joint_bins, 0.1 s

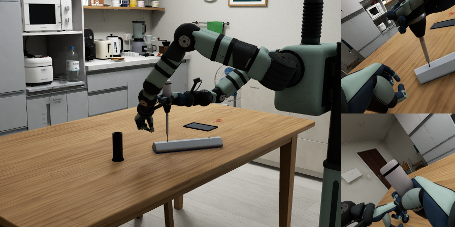R joints 88 6 47 72 -38 13 11, 585 165 986, -8 100 -2, 100 8 0, 0, tips 13 43 99, 17 45 104, 4 34 99, -10 39 100. L joints 118 25 3 86 -21 -8 -26, 589 232 864, -8 -30 -95, -96 27 0, 3, tips 15 -28 90, 16 -51 91, 5 -37 62, -8 -34 55. Torso joints 720. Base. Camera -524 1474 1326, 61 -76 -23, -78 -63 1

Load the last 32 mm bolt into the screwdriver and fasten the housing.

128 128 128 128 128 128 128 0 128 128 128 128 128 128 128 128 128 128 128 128 128 128 128 128 128 128 128 8 128 128 128 128 128 128 128 128 128 128 128 128 128 128 128 128
